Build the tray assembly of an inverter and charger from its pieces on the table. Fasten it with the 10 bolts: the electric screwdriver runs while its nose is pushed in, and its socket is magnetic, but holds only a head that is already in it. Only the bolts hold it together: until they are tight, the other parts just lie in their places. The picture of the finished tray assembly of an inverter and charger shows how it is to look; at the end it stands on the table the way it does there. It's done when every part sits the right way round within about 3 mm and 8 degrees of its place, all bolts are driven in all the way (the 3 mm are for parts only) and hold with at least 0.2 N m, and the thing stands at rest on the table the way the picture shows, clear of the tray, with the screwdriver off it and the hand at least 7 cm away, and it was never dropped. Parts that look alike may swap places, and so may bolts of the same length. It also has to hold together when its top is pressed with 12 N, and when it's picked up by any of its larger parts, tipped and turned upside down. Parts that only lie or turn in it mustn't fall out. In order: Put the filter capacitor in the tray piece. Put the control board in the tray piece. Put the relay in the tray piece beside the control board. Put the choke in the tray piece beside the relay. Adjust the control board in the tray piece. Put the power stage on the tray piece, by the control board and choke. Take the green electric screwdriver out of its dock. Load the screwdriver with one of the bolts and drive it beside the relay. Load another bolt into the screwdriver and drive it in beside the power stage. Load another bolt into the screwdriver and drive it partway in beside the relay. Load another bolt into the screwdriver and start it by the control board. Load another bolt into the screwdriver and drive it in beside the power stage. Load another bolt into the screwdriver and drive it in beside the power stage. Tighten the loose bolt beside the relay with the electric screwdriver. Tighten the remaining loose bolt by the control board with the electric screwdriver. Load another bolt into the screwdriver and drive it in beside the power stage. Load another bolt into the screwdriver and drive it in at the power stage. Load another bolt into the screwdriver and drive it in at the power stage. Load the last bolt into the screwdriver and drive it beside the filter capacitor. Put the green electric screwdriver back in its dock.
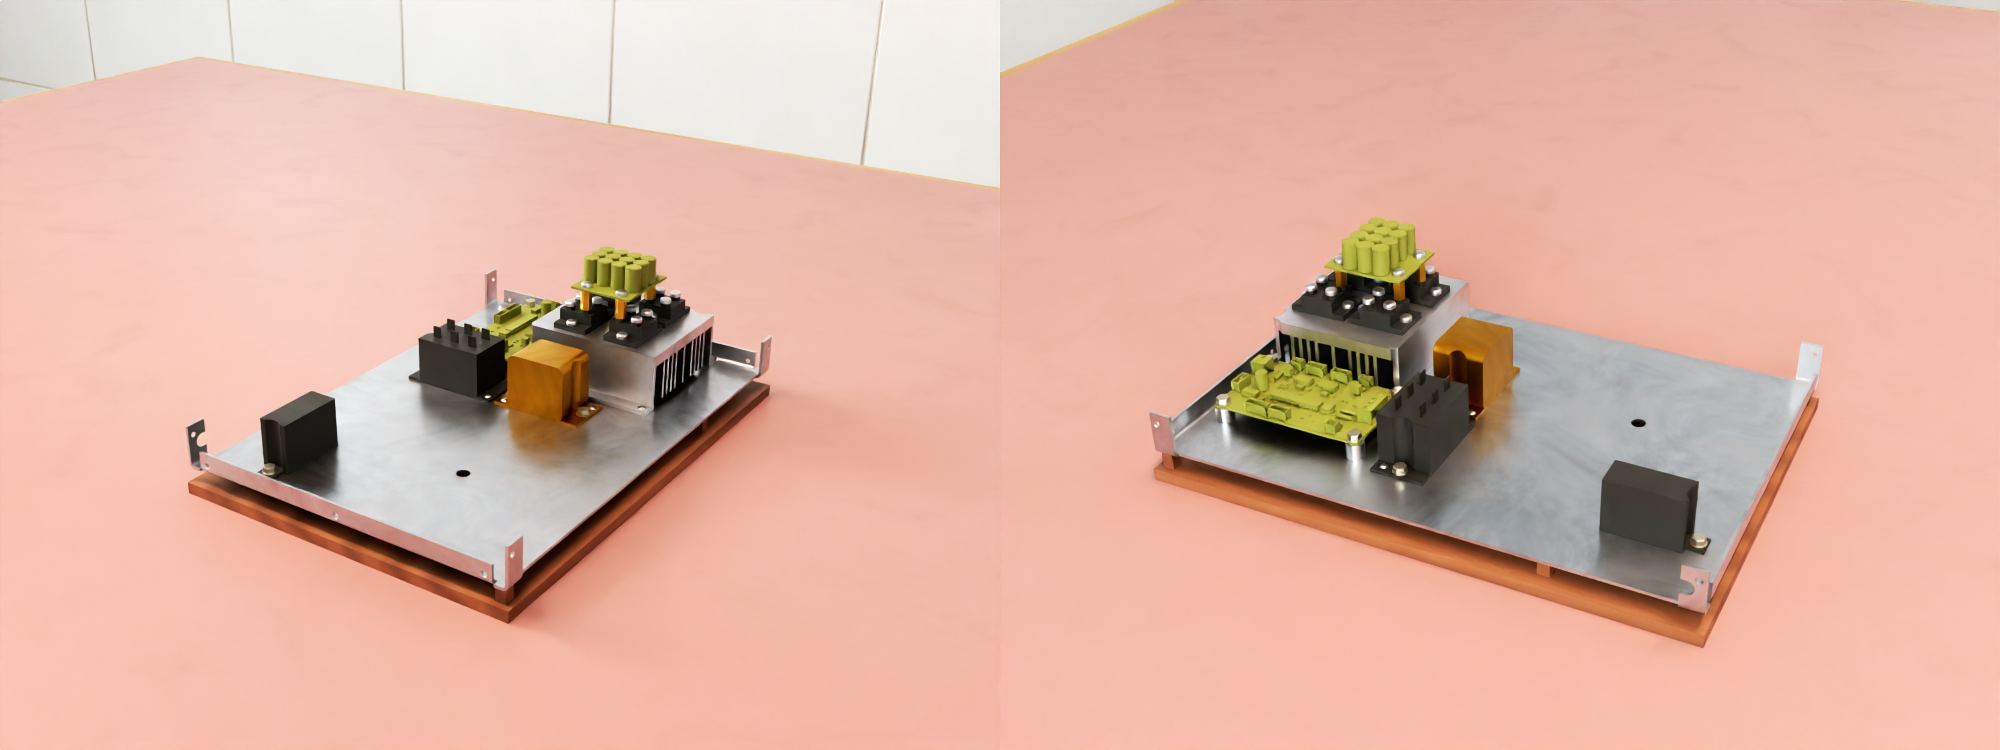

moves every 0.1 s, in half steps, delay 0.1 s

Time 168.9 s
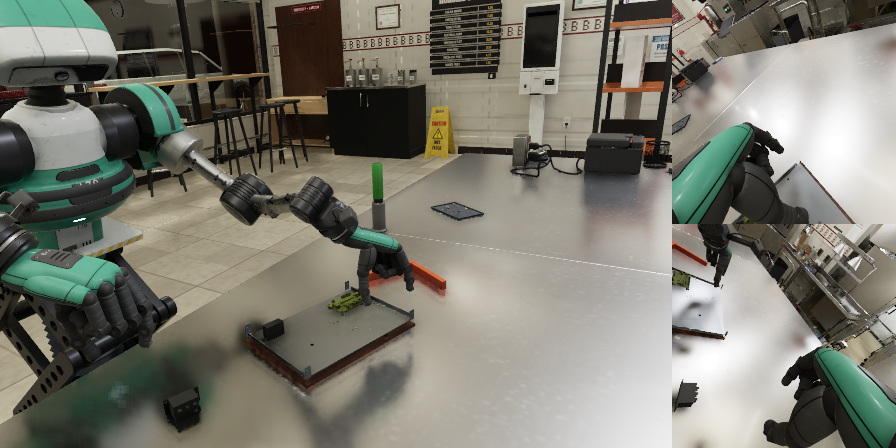C518 R432569372517599501598483505030t516515625i515577625m506544574r490540566l478539559e316524373 L514597448513598487405508470039t515490625i515414627m506457572r490460564l479461558e443571522

L431502466507566493500t500510499i500491498m500500502r500500502l500500502e499518547
L431502466507566493500t499520500i499482499m500500502r500500502l500500502
L435502467507566493500t499513501i499490500m500500503
L436502463507566493500t500497500i500505500r500500501l500500501
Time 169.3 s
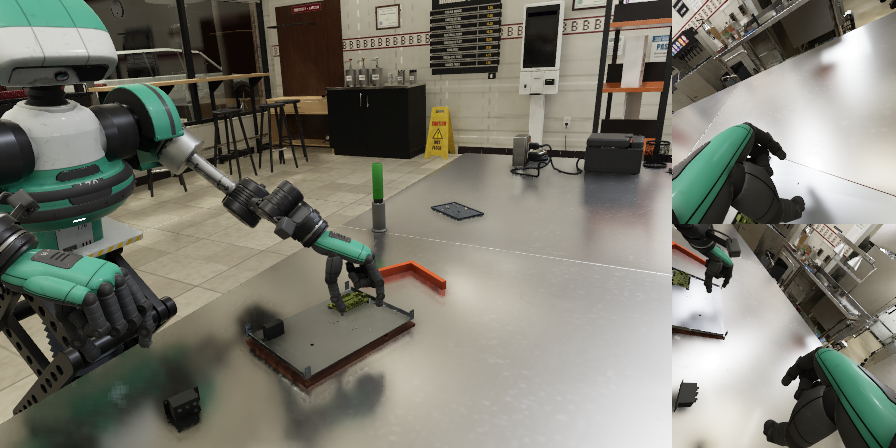C518 R432569372517599501598483505030t516515625i515577625m506544574r490540566l478539559e316524373 L498598439511599487404514523045t515494625i515412626m506457573r490460565l479461558e443574531

L436502463507566493500t500501500i500500499r500500501l500500501
L436504463507566493500i500497499
L436504465507566493500t500502500i500498500e511488518
L438502465507566493500i500500501
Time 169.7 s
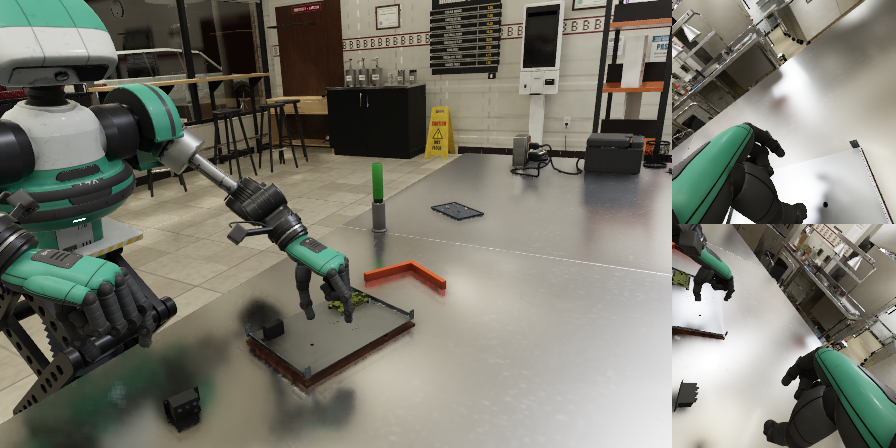C518 R432569372517599501598483505030t516515625i515577625m506544574r490540566l478539559e316524373 L486599432511599488422516561044t515494625i515413625m506457574r490460566l479461559e443574535

L440500463505566495500t500501500i500501500
L440500461505566495500t500499500i500501500
L438500463507566495500t500491500i501509500m500500499r500500499l500500499
L436500465507566495500t501481499i502518499m500500497r500500497l500500497
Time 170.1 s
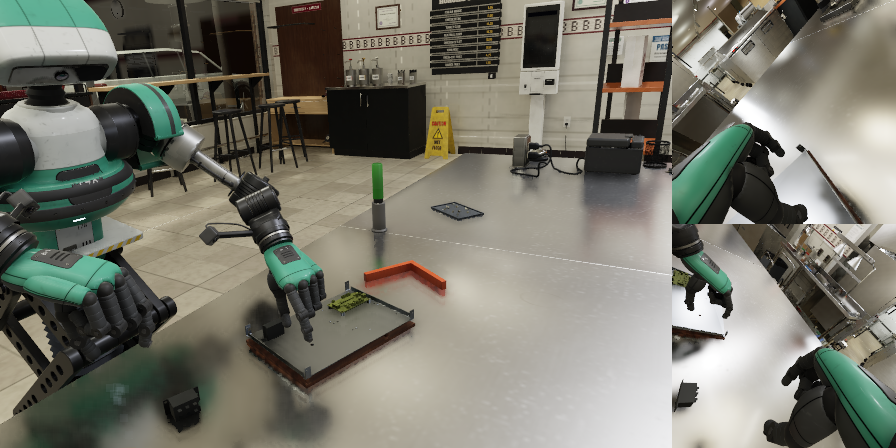C518 R432569372517599501598483505030t516515625i515577625m506544574r490540566l478539559e316524373 L472599423510599489465514593040t515491625i515416626m506457574r490460566l479461559e446570534

L435500467505566495500t502470495i503530494
L436502465505566495500t499505500i499494500m500500501r500500502l500500501
L436500463505568495500t499515501r500500502l500500502
L436502463507568495500i498481502r500500502
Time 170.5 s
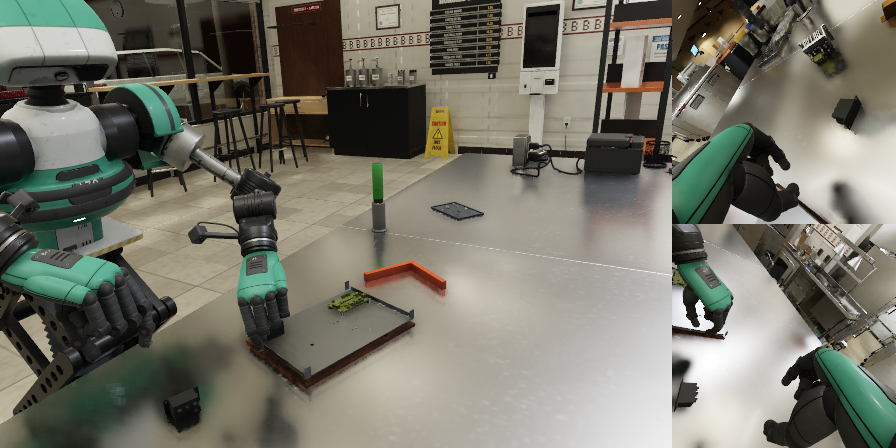C518 R432569372517599501598483505030t516515625i515577625m506544574r490540566l478539559e316524373 L458600416509599489513510599028t515483624i515423626m506457573r490460565l479461558e447567527

L436500463505566495500l500500501
L434500462505566495500
L434502462506566493500
L440502465506562493500
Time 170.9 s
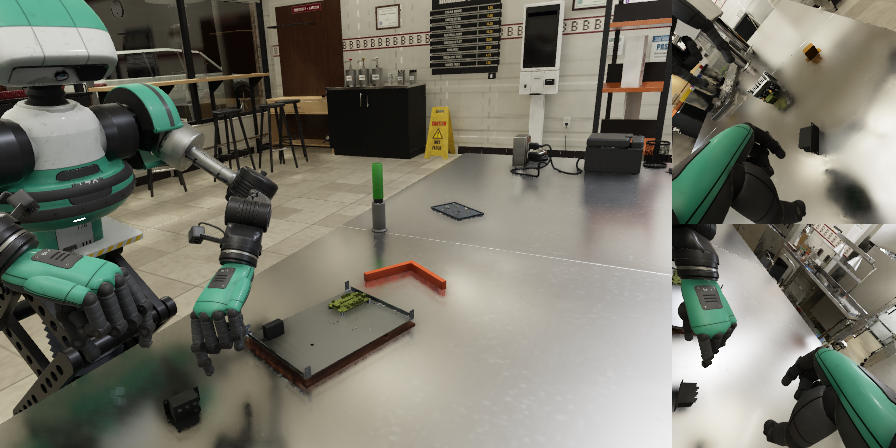C518 R432569372516599501598483505030t516515625i515577625m506544574r490540566l478539559e316524373 L446600409508599489552505585038t515489625i515417625m506457574r490460566l479461559e446563513

L445502470505556495500
L456500477505544497500
L468498485502530498500
L483498493500516498500
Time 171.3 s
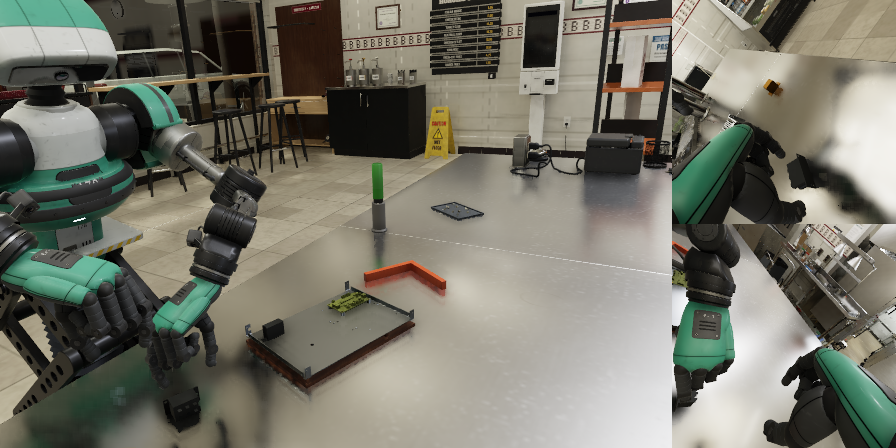C518 R432569372517599501598483505030t516515625i515577625m506544574r490540566l478539559e316524373 L436601403507599490579500561038t515490625i515417625m506457574r490460566l479461559e441559501

hold
hold
hold
hold
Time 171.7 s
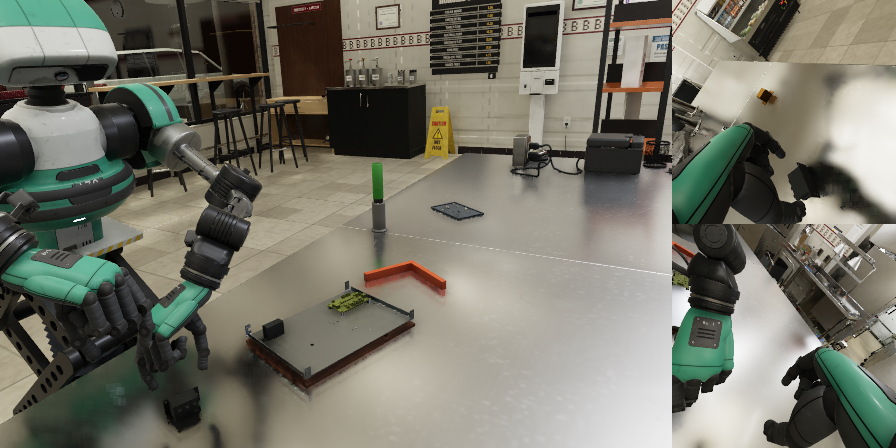C518 R432569372517599501598483505030t516515625i515577625m506544574r490540566l478539559e316524373 L434601402507599490582500557038t515490625i515417625m506457574r490460566l479461559e441559500

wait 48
L500500500
L501508496
L501518494
L502532492500498500500
L502542492
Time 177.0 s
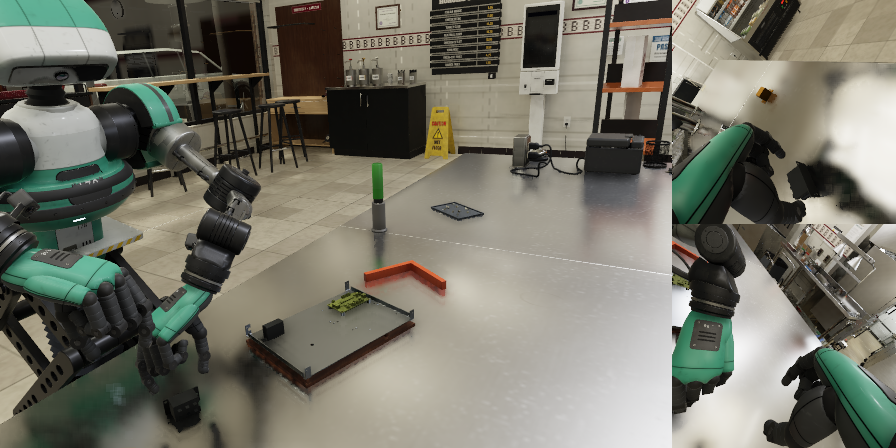C518 R432569372517599501598483505030t516515625i515577625m506544574r490540566l478539559e316524373 L434603402507599490582500557038t515490625i515417625m506457574r490460566l479461559e440560499

L501540496
L500532498500500500500
L502522498
L502514500
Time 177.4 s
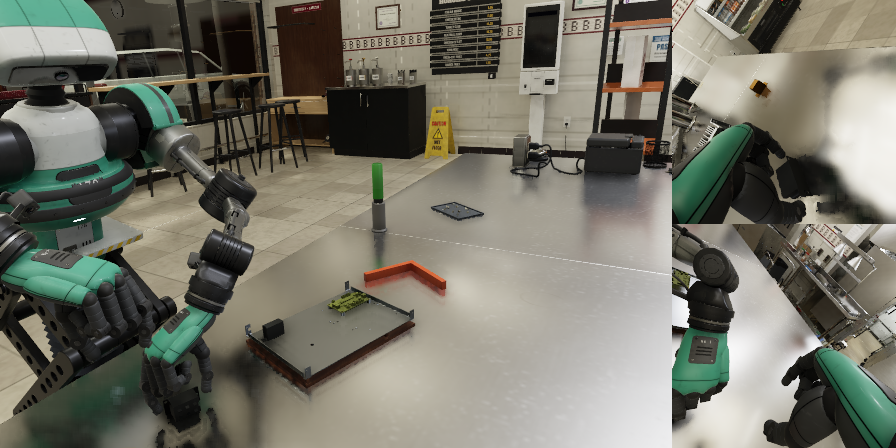C518 R432569372517599501598483505030t516515625i515577625m506544574r490540566l478539559e316524373 L435612400507599490582500558038t515490625i515417625m506457574r490460566l479461559e437561498

hold
hold
hold
hold
hold
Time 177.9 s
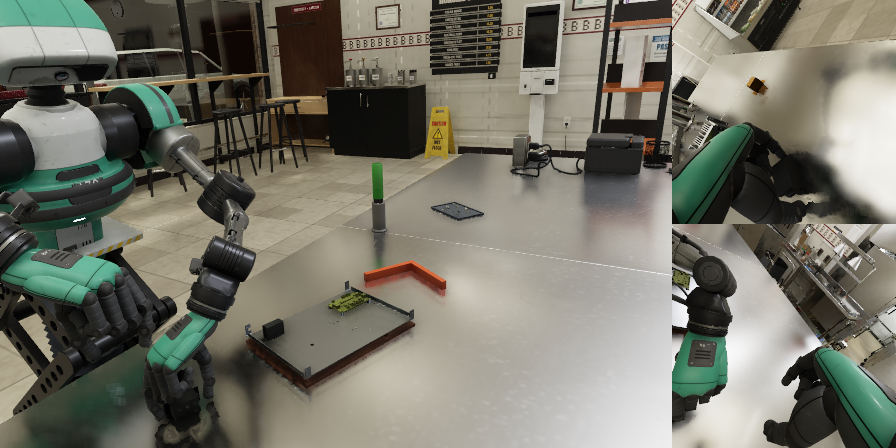C518 R432569372517599501598483505030t516515625i515577625m506544574r490540566l478539559e316524373 L435612401507599490582500558037t515488624i515417625m506457574r490460566l479461559e437562498

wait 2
Lt500498500
Lt500493500i500505500
Lt500494500
Li500505500
Lt500497500i500505500
Lt500497500i500505500
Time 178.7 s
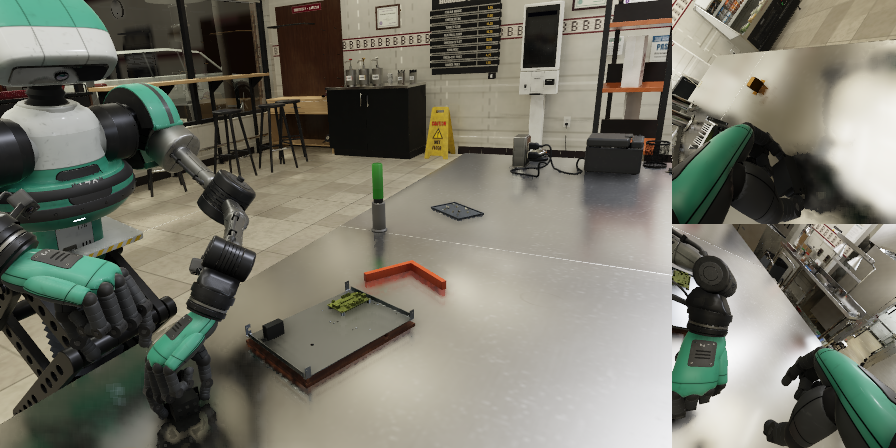C518 R432569372517599501598483505030t516515625i515577625m506544574r490540566l478539559e316524373 L435612401507599490582500558027t515483625i515424626m506457574r490460566l479461559e437562498

Lt500496500i500505500
Lt500496500i500505500
Lt500496500i500505500
Lt500496500i500506500
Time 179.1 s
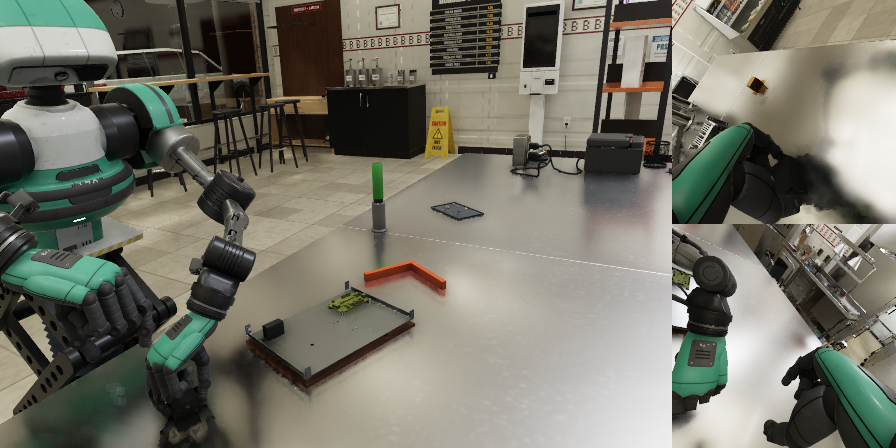C518 R432569372517599501598483505030t516515625i515577625m506544574r490540566l478539559e316524373 L435612401507599490582500558020t515478625i515429626m506457574r490460566l479461559e437562498

Lt500495500i500506500
Lt500495499i500505499
Lt501488497i502512497m500500498r500499498l500500498
Lt502481495i503519494m500500497r500500497
Lt502480495i503520494m500500497r500500497l501500497
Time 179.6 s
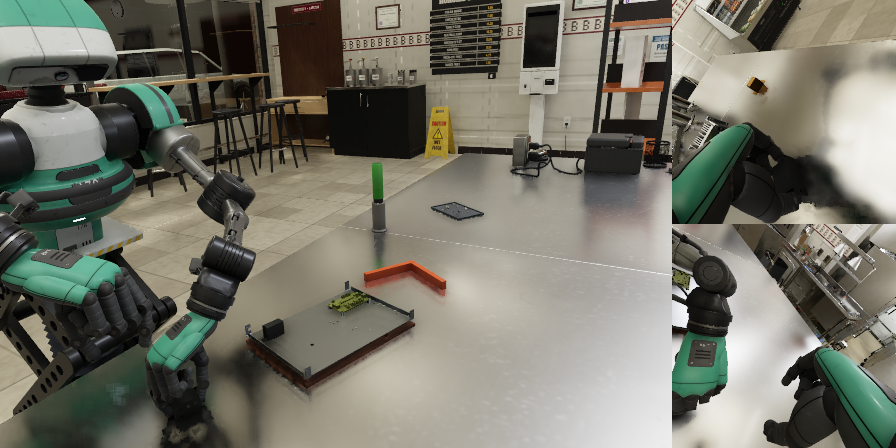C518 R432569372517599501598483505030t516515625i515577625m506544574r490540566l478539559e316524373 L435612401507599490582500558018t515477624i516431626m506457572r490460564l479461558e437562498

Lt501479495i502521494m500500497r500500497
Lm500500497r500500497l501499497
Lm500500497r500500497
Lm500500497r500499497l500500498
